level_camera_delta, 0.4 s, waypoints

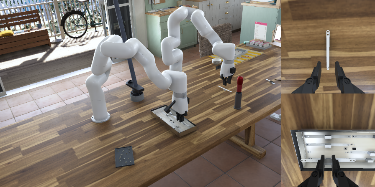R 164 848 1300, -1 100 0, -50 0 87, 17. L 561 841 1722, 0 100 0, 86 0 51, 34. Camera 920, -4 46 89, 100 8 0

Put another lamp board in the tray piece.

R500504500500499500492 L500499500
